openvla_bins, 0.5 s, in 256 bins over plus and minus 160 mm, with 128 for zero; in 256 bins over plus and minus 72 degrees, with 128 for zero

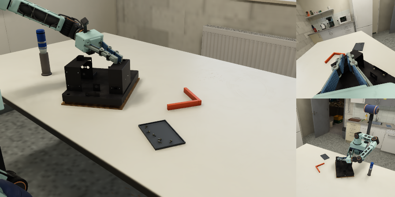R -121 -152 1180, 74 50 -45, -65 33 -69, 13. Base. Camera 514, 0 -91 -42

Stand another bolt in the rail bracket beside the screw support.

130 129 126 128 128 128 24 128 128 128
